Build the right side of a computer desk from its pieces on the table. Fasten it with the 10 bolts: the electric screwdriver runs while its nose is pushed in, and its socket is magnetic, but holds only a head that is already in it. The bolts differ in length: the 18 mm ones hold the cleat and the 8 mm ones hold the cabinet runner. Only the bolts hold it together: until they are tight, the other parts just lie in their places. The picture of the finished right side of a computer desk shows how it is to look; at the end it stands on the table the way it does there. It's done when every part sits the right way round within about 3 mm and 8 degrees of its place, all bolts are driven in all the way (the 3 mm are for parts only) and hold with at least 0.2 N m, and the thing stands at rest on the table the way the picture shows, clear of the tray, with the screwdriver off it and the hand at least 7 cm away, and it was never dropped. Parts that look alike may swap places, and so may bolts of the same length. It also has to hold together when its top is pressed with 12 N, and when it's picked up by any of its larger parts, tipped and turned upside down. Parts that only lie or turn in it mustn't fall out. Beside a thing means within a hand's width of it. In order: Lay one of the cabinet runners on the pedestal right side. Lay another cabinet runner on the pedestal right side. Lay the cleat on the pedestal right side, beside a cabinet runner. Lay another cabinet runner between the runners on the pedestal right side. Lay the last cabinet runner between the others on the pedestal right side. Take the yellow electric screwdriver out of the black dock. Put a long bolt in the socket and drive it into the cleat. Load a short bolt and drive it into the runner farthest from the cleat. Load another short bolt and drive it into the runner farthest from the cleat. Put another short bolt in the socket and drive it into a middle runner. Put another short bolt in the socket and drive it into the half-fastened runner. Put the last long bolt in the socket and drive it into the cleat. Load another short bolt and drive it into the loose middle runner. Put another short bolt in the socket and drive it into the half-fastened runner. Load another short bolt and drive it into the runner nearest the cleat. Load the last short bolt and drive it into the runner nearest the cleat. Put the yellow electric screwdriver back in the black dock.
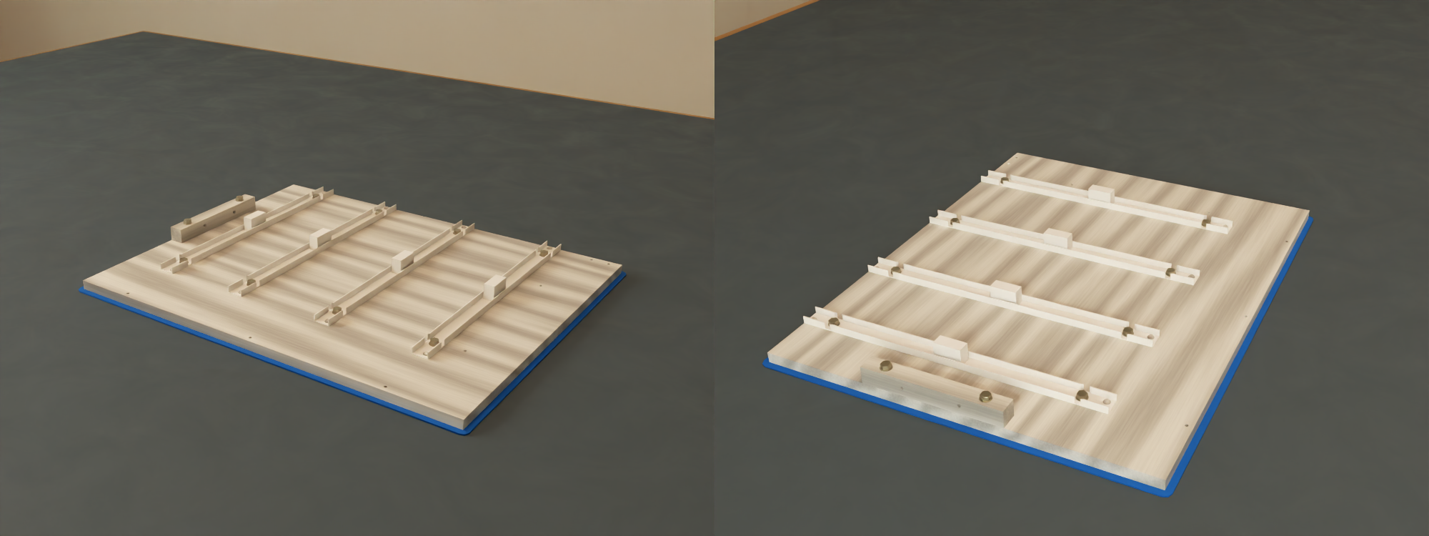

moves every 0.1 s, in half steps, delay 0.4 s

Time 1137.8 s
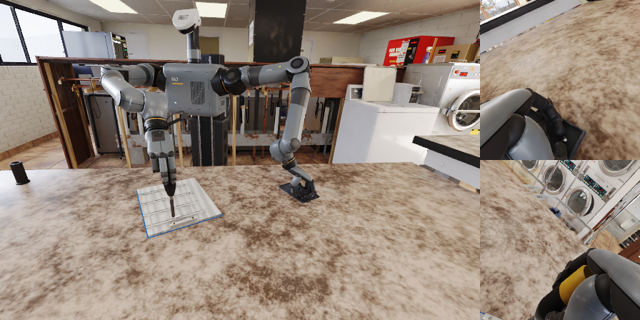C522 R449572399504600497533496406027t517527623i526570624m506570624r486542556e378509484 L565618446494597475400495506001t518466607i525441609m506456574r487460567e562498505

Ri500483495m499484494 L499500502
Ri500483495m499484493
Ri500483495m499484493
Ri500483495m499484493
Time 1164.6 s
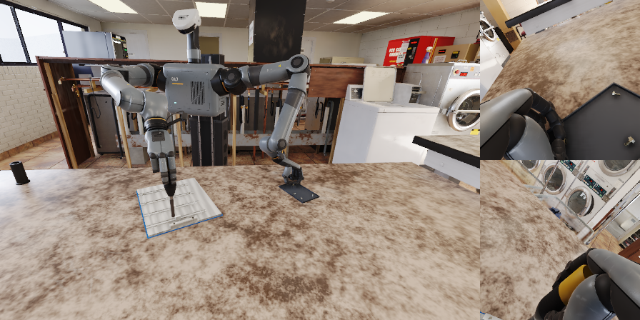C522 R449572398504600497533496406027t518527623i526570625m506569624r486542556e378509484 L563618473508597477406500467000t518462607i524449608m506456573r487460565e562496508

Ri500483495m499484494 Lm500500499
Rt504533487i500483495m499484493
Ri500483495m499484493
Ri500483495m499484493
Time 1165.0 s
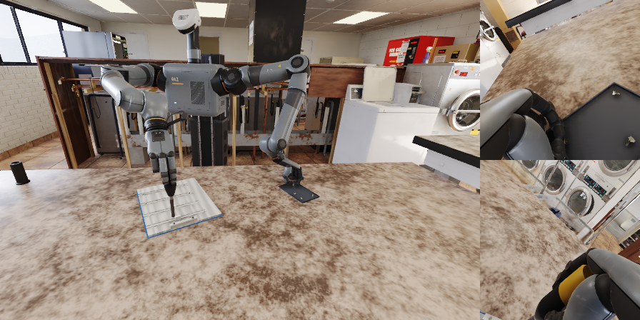C522 R449572398504600497533496406027t517527623i526570625m506570624r486542556e378509484 L563618473508597477406500467000t518461607i524449609m506456571r487460563e562496508

Ri500483494m499484493
Ri500483495m499484494
Ri500483495m499484494
Ri500483495m499484494
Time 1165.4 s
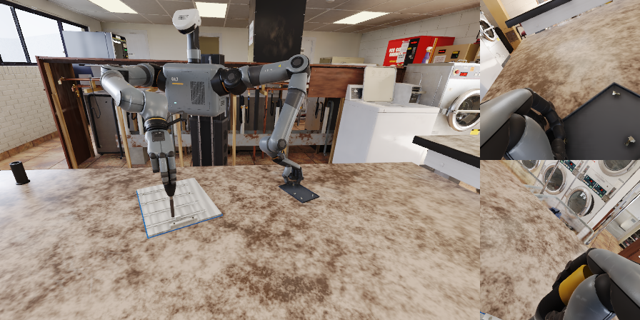C522 R449572398504600497533496406027t517527623i526570625m506570624r486542556e378509484 L563618473508597477406500467000t518461607i524449609m506456570r487460562e562496508

Ri500483495m499484493
Ri500483495m499484493
Ri500483495m499484493
Ri500483495m499484494
